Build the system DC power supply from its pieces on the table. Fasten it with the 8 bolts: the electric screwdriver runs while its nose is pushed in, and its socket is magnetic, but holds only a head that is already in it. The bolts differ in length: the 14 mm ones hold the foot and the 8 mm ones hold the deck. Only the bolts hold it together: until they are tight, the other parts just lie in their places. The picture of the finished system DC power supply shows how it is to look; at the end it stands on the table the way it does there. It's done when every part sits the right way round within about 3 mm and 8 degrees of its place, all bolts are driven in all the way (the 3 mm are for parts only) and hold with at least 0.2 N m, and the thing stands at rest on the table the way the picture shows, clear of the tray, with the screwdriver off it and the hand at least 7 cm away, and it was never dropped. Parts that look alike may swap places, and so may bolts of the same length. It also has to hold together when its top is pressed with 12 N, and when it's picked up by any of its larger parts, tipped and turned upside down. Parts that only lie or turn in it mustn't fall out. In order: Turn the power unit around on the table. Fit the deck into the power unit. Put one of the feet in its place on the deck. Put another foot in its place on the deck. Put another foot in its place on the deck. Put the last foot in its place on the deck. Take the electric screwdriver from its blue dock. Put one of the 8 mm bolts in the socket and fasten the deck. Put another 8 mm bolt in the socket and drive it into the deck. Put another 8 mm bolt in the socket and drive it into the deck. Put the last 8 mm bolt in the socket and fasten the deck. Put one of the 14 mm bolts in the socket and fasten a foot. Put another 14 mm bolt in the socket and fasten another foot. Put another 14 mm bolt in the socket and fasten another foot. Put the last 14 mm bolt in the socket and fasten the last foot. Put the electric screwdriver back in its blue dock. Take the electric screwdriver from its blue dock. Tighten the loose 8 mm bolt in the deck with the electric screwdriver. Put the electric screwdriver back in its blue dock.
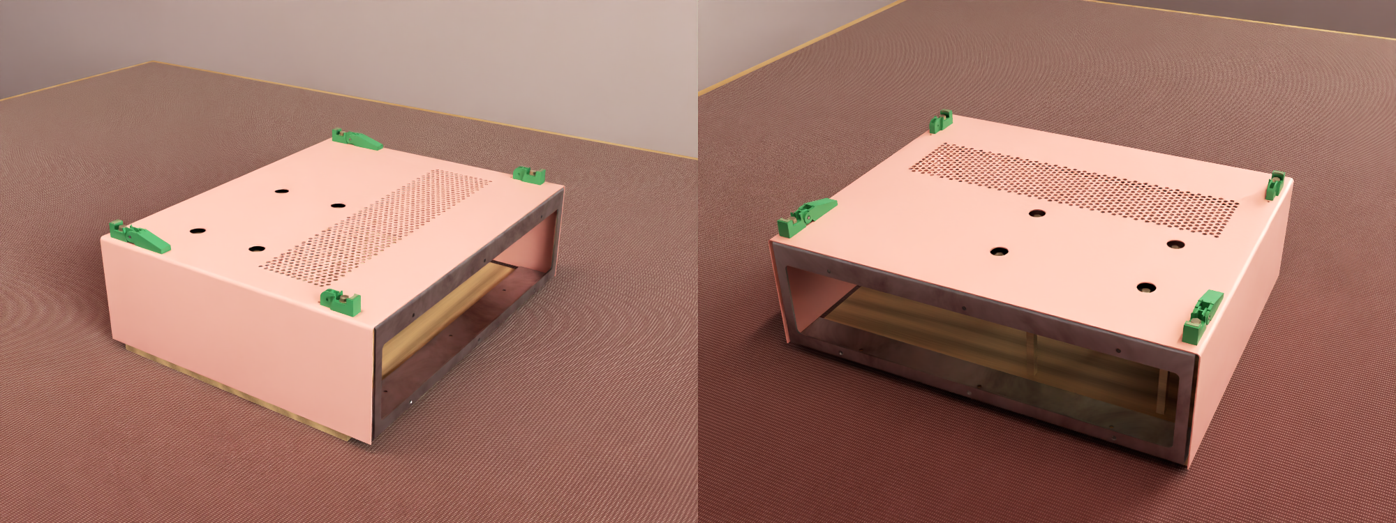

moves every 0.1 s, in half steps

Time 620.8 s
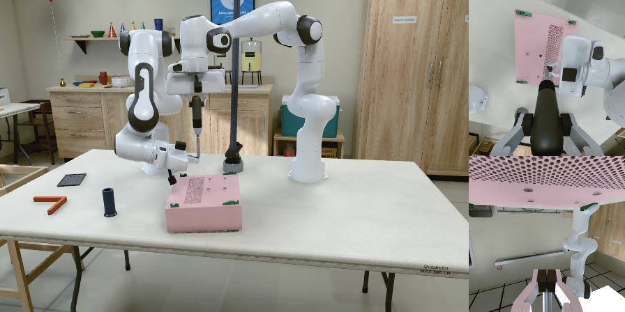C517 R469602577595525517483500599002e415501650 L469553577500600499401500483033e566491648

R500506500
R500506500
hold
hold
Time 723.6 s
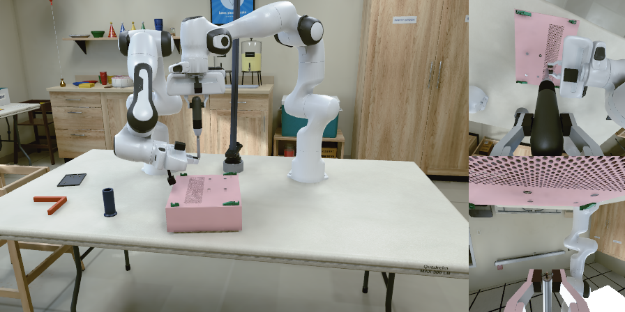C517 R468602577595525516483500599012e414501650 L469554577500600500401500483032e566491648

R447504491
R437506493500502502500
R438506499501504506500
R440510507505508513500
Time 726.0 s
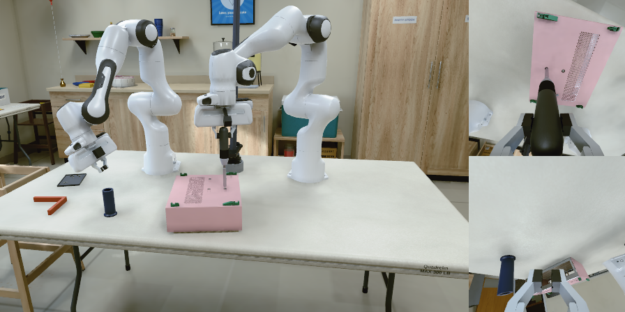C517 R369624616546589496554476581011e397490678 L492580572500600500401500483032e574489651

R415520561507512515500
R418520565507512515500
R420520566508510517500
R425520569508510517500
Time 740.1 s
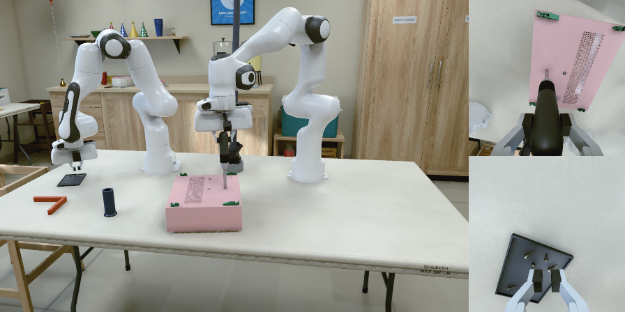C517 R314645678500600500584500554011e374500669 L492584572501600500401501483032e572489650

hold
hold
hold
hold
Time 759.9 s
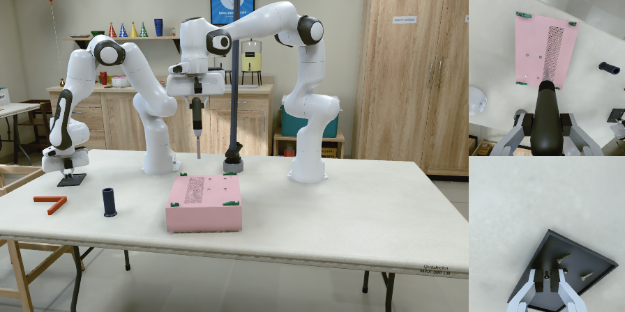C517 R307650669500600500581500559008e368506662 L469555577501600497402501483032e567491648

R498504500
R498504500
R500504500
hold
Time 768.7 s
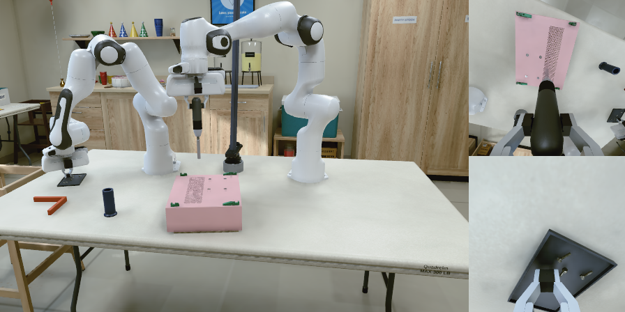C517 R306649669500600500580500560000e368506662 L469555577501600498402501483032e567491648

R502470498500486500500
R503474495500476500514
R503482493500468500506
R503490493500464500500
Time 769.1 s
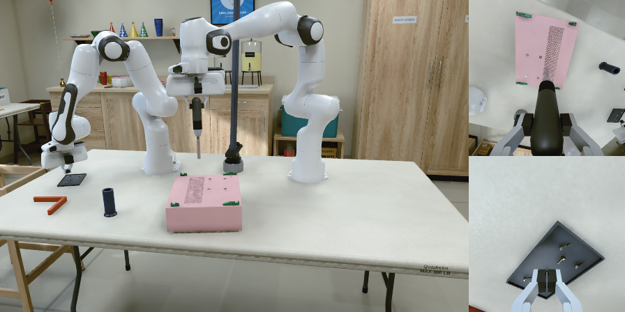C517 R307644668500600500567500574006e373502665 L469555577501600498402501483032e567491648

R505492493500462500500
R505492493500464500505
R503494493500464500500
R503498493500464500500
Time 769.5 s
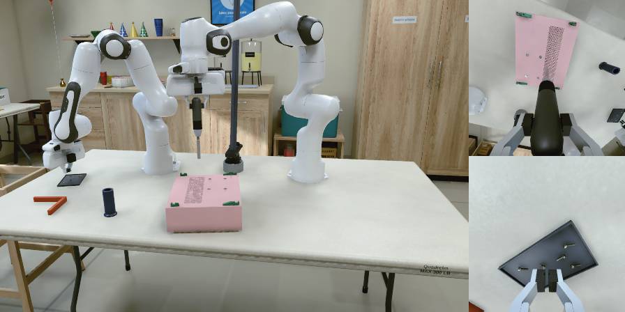C517 R308643667500600500544500590004e374500667 L469555577501600498402501483032e567491648

R502498491500464500500
R503496493500464500504
R503498493500464500500
R505500493500464500500
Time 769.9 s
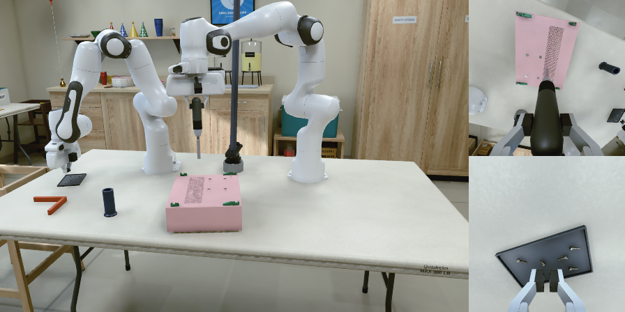C517 R308642665500600500520500598006e374500669 L469555577501600498402501483032e567491648

R505500493500464500500
R503500493500464500500
R503500493500464500500
R503502493500464500500
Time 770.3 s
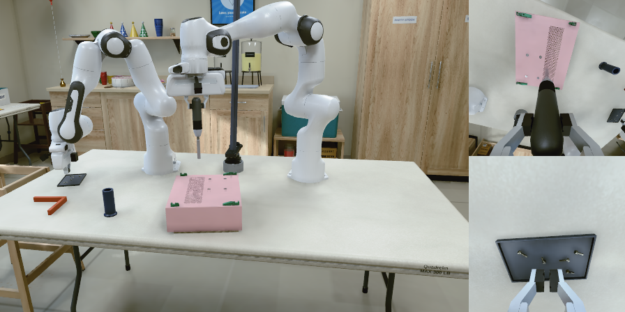C517 R309642664500600500492500600006e374499670 L469555577501600498402501483032e567491648

R503502493500464500500
R505504493500464500500
R503504495498464500500
R503504493498466500500
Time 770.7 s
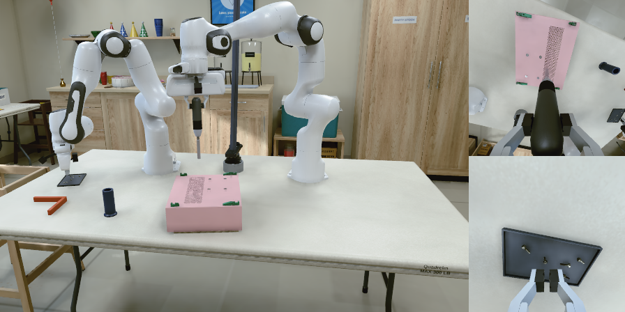C517 R310643662500600500462500592006e373500671 L469555577501600498402501483032e567491648

R503506493500470500500
R503506493500476500500
R502504498500484500500
R500500500500492500500
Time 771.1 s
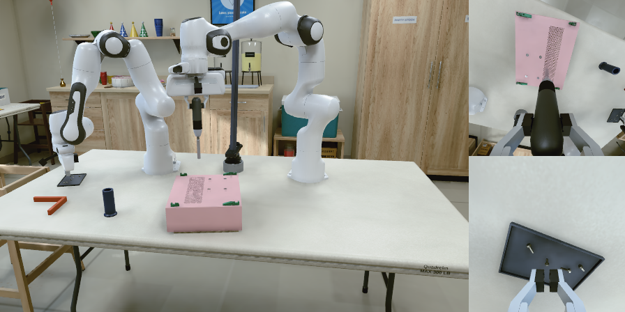C517 R310644661500600500448500585006e372500671 L469555577501600498402501483032e567491648

hold
hold
R500500500500500500500
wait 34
R500504500
R500510500500498500500
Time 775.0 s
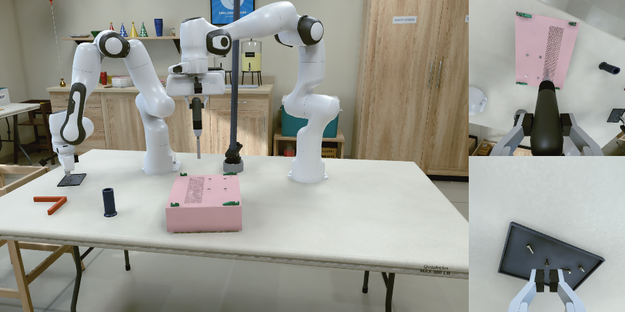C517 R310645661500600500447500585006e371500671 L469555577501600498402501483032e567491648

R500518500500496500500
R500524500500496500500
R500524500
R500518500
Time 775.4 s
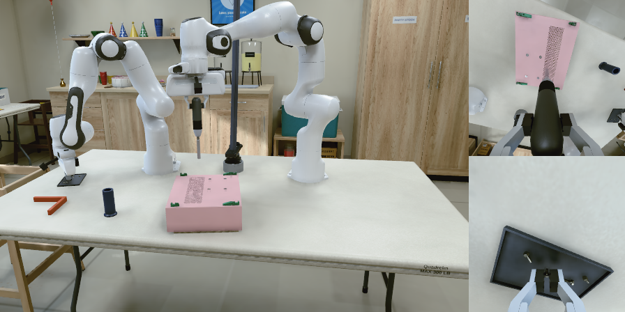C517 R310649661500600500445500583006e368503670 L469555577501600497402501483032e567491648

R500510500
R500506500
R500504500
hold
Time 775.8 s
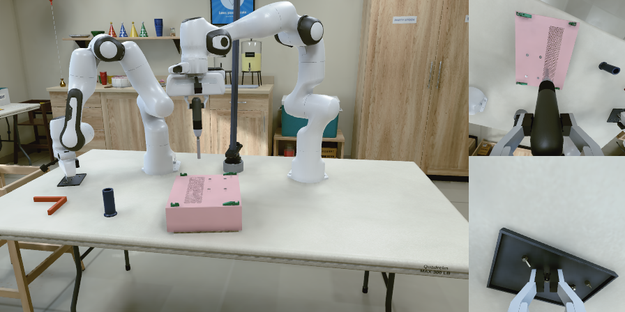C517 R310651661500600500445500583006e366504669 L469555577501600498402501483032e567491648

R500502500
R500504500
R500504500
hold
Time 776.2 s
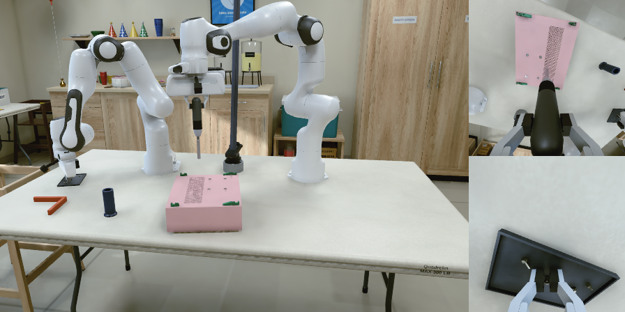C517 R310651661500600500445500583006e365505669 L469555577501600498402501483032e567491648

hold
hold
hold
R500500500500500500494
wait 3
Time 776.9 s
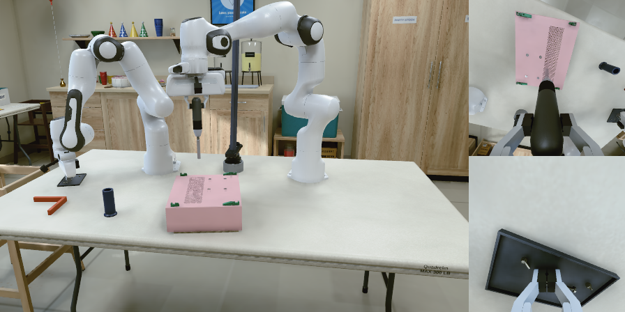C517 R310651661500600500445500583001e365505669 L469555577501600498402501483032e567491648

hold
hold
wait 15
R500496500
R500486500
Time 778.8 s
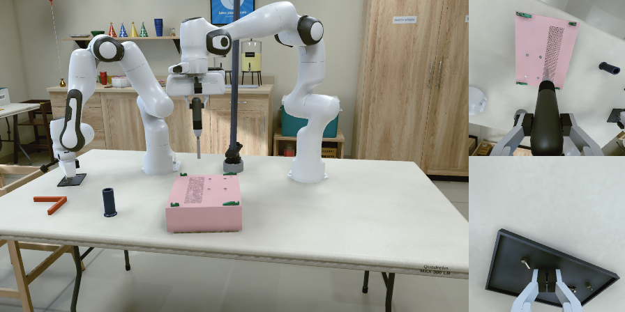C517 R310651661500600500445500583002e366504669 L469555577501600498402501483032e567491648

R505476495500500498500
R517466482501502494500
R533464464503504485500
R551466444506506478500
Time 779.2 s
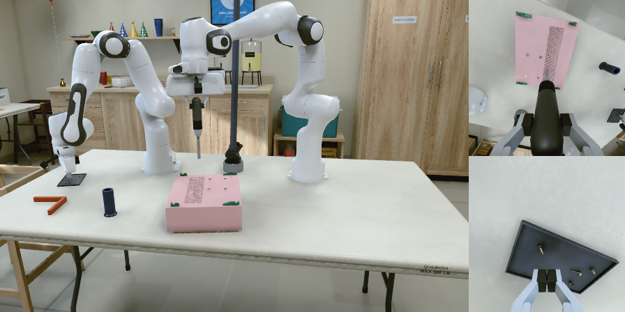C517 R314645657505600500446503584002e373500670 L469555577501600498402501483032e567491648

R563470431507508474500
R568472428507506474500
R569472430505506476500
R573474429505506476500
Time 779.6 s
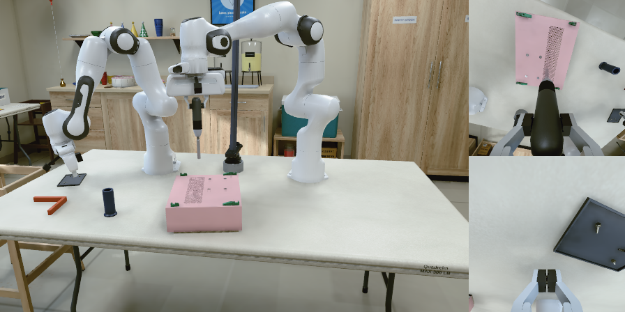C517 R328639643522597504452507587002e381496670 L469555577501600498402501483032e567491648

R575474431506506478500
R576474433504506479500
R576474435504506479500
R580476436504504481500
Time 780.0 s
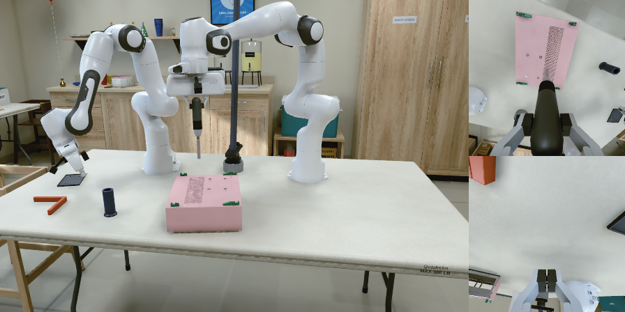C517 R344633628537593506458511590002e386494670 L469555577501600498402501483032e567491648

R584478435506504480500
R585480437506504480500
R585480441504504481500
R589480446504506483500
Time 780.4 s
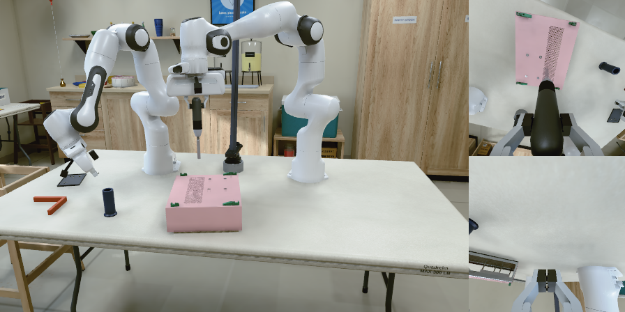C517 R360629616547588509461512592002e390494668 L469555577501600498402501483032e567491648

R589480450504506483500
R590480452504504483500
R590480452506504480500
R590480454506504480500
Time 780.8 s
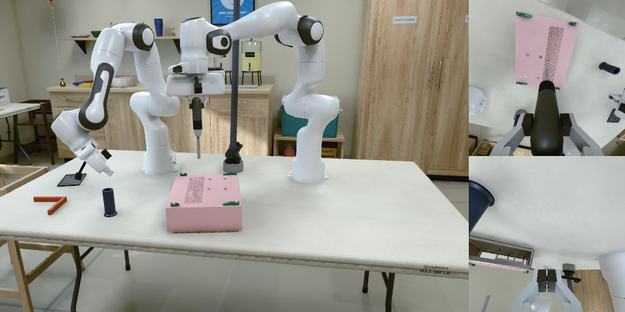C517 R382624605559580511467512594002e394494666 L469555577501600497402501483032e567491648

R591480458506504480500
R592480460506504482500
R594482459506504482500
R594482461506506480500
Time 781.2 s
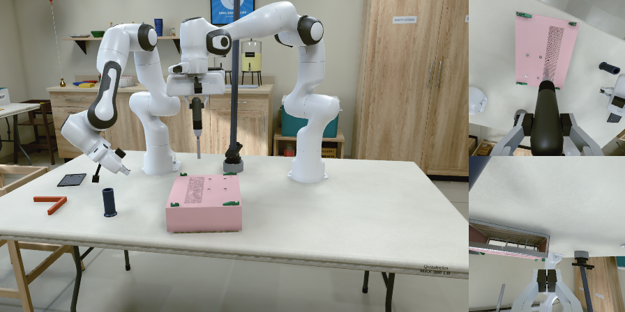C517 R401620596569571513471511595002e397494663 L469555577501600497402501483032e567491648

R597480465508506478500
R597478465508504478500
R599478464508504478500
R597480465509506478500
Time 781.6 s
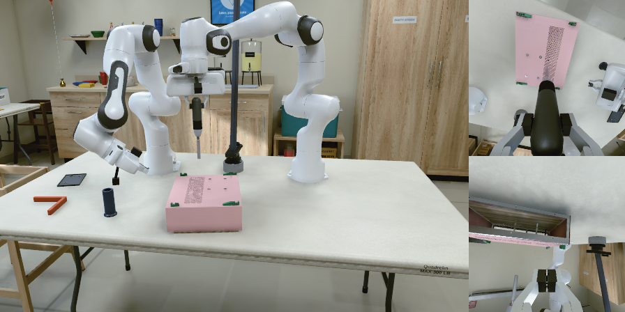C517 R419616589578561514475509596002e400496659 L469555577501600497402501483032e567491648

R597478467509506476500
R595476467511504473500
R597478467513504473500
R597478467512504471500
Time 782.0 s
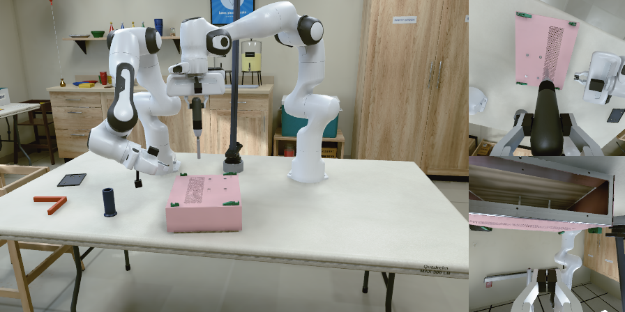C517 R443611581589542516480504598002e402499653 L469555577501600497402501483032e567491648

R592478470510504471500
R577482475509504478500
R562490485507504484500
R553494497
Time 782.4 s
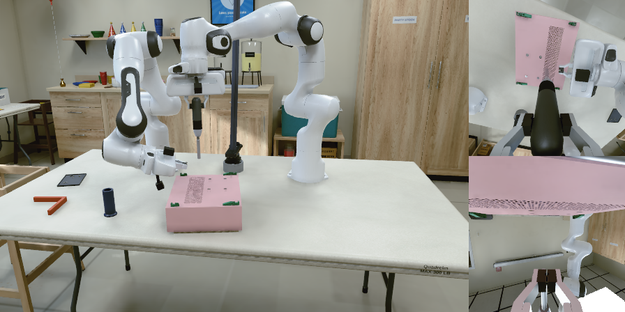C517 R460607576595526517482500598002e403503646 L469555577501600497402501483032e567491648

R544496505
R536496505
R523500503
R511500502
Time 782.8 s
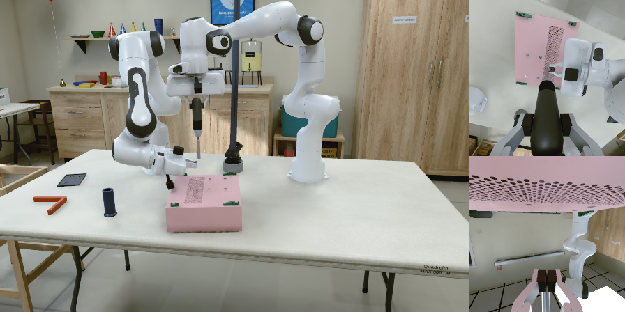C517 R468606577595525516483500599002e406503647 L469555577501600498402501483032e567491648

hold
hold
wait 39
R502500500
R508498500
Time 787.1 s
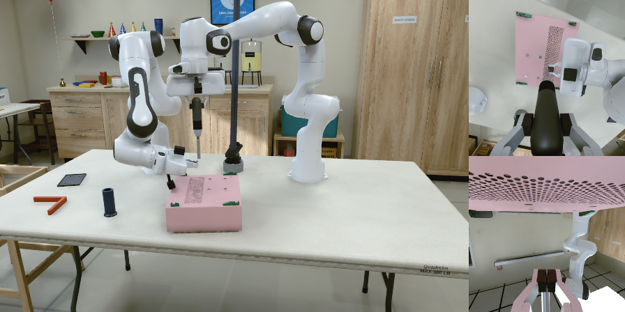C517 R468606577595525516483500599002e406503647 L469555577501600498402501483032e567491648

R512494499
R508490500
R504486499
R500486500
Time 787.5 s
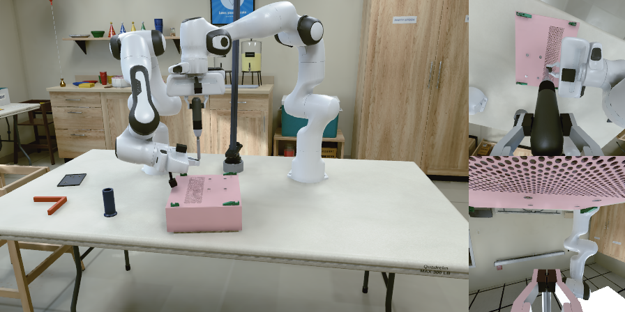C517 R470604577595526516483500599002e406502648 L469555577501600498402501483032e567491648

R500488500
R500488500
R500484498
R500484498
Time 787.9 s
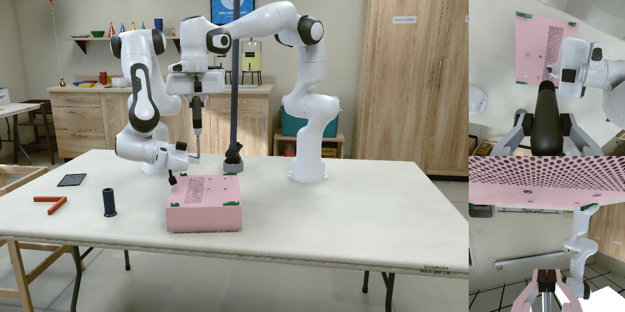C517 R470602577595526516483500599001e407501649 L469553577501600497402500483032e567491648

R500486498
R500486498
R500488498
R502492500
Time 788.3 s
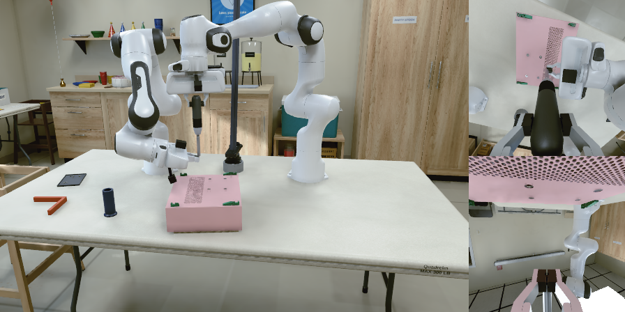C517 R470600577595526516483500599002e407500650 L469553577501600497402501482032e567491648

R502500502
R500506500
R500508500
R500508500
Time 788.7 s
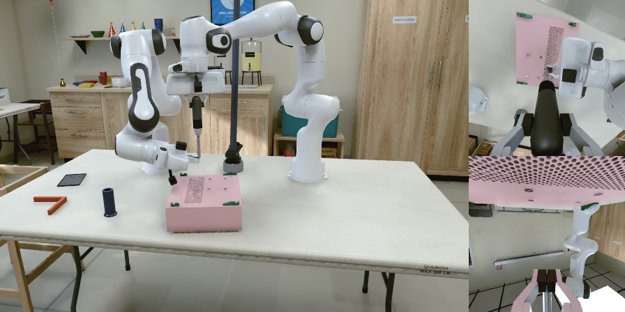C517 R470602577595525516483501599002e407501649 L469554577501600497402501483032e567491648

R500506500
hold
hold
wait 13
R500500500500500500514
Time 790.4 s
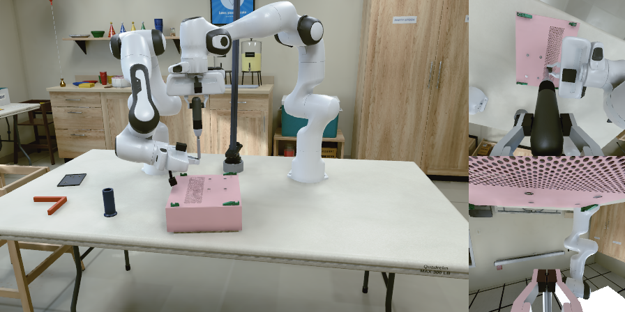C517 R470603577595525516483500599002e406501649 L469554577501600497402501483032e567491648

R500500500500500500510
hold
hold
R498500500
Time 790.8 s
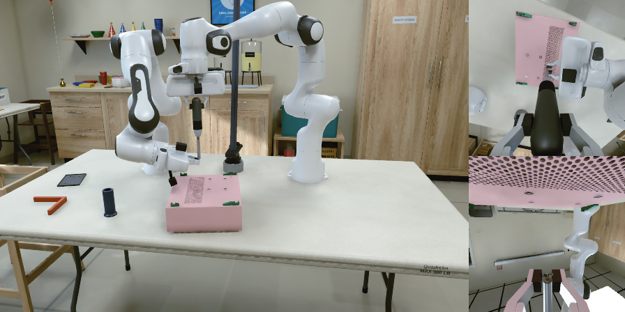C517 R470603577595525516483500599012e407501649 L469555577501600498402501483032e567491648

R489500498
R479502496
R458504493
R441504490
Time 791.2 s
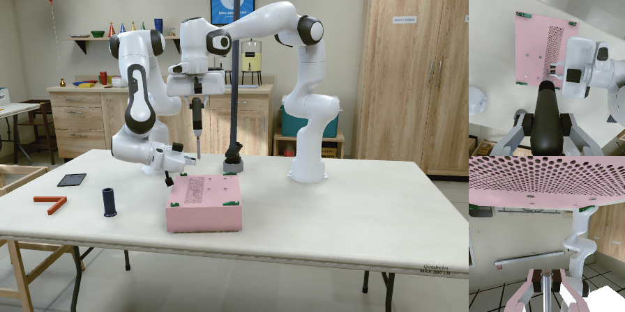C517 R465603576595525516483500599012e405502648 L469555577501600498402501483032e567491648

R432506490497500503500
R436510499493498504500
R439516511483494508500
R438522524474492514500 L500498502
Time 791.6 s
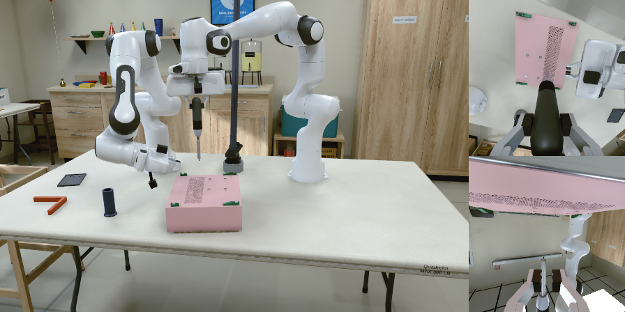C517 R451605576594530516481506598012e401502649 L469555577501600498402501483032e567491648

R439522530469490517500 L501504506
R433524529469488519503 L505512513
R429524532471486518500 L510526528
R425526532471486518500 L515538542
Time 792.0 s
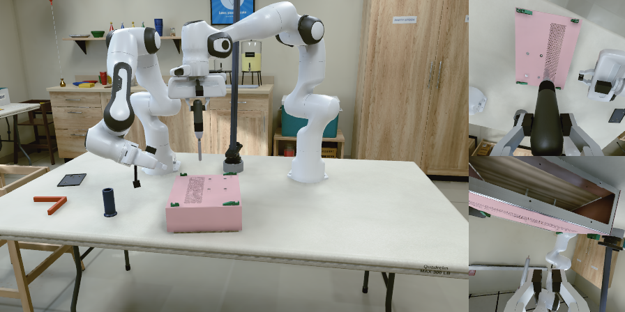C517 R439610582589543515473524593012e400498655 L470557579501600498402501483032e568490650

R419526532471486518496 L518550555
R415526533474484520500 L524556562
R411524533474484520500 L522554563
R407522534474482520500 L518548555
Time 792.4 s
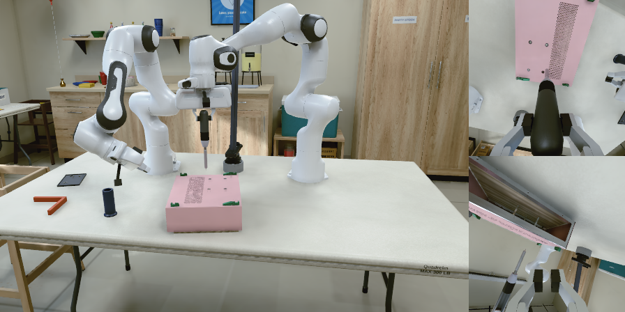C517 R418616590580559513457540581009e399496660 L475570593501600497402500483032e573488657

R405522535475482518500 L512540538
R408522536477482517500 L508532519
R409522542479482519500 L504526507
R409520544479482519500 L501522504
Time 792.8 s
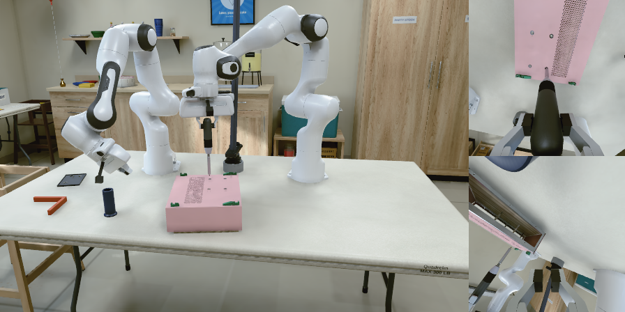C517 R398621598570571512441547566009e396494664 L477578598501600497402500483032e574488658

R410520548481482516500 L500512500
R408520548483482516500
R408518548485482516500
R408518548485482516503 L500498500
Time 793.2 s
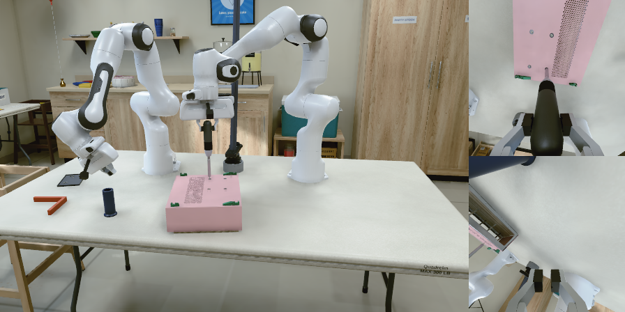C517 R378625608560580510428548550009e393493667 L477580598501600498402501483032e573488658

R411518552485482517503
R414520555485482517503
R416520557487480517496
R417518559487480517500
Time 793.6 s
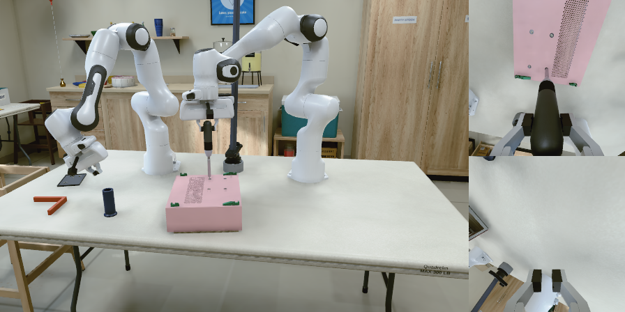C517 R359629620549587508416544534012e390493670 L477580598501600498402501483032e573488658

R419518560487480517500
R422520564487480517500
R424522567489478517500
R425520569490478519500
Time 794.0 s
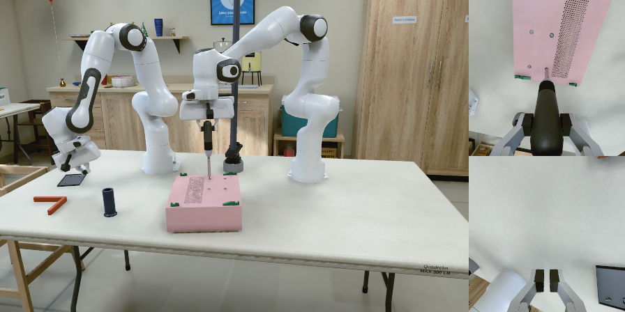C517 R342633634537593506408536515007e386494672 L477580598501600498402501483032e573488658

R427520571490476519500
R428522573490476519500
R430524574490474521500
R436524573491472522500
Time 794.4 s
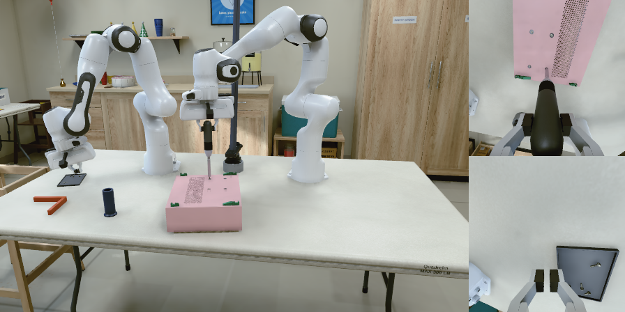C517 R327638650523597504403523495007e381495674 L477580598501600498402500483032e573488658

R442524572491472522500
R448524571492472522500
R456520563494476522500
R466518550496480519500
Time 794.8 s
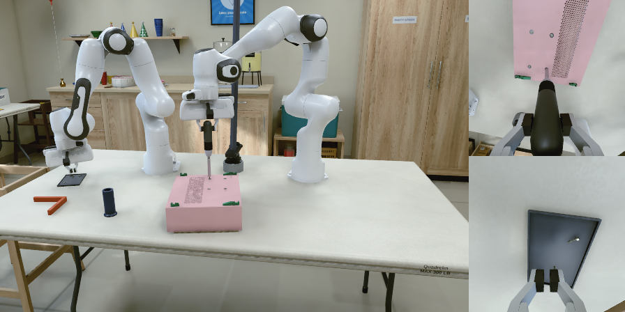C517 R317642663509600501404509475007e375497676 L477580598501600498402500483032e573488658

R477514534499486515500
R486510519500490508500
R493504508
hold
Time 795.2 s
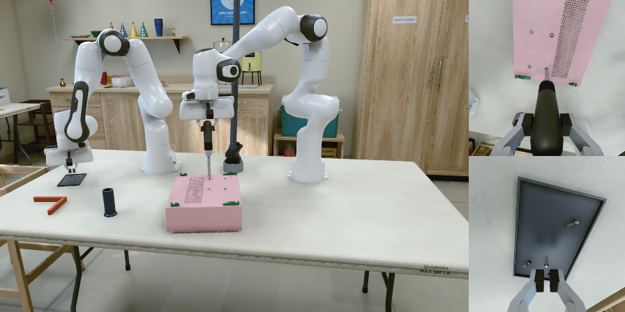C517 R312644670500600500406500465007e371499677 L477580598501600498402501483032e573488658

R500500500
hold
hold
hold
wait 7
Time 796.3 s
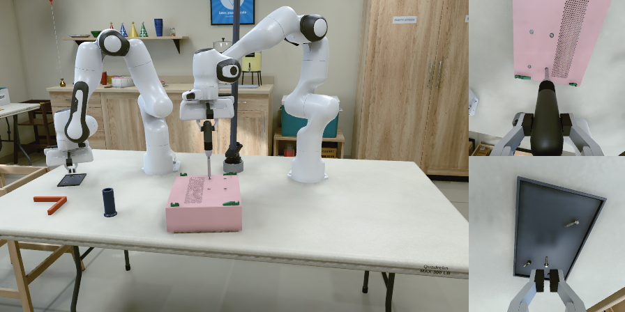C517 R312644670500600500406500465007e371499677 L477580598501600498402501483032e573488658

hold
hold
hold
hold
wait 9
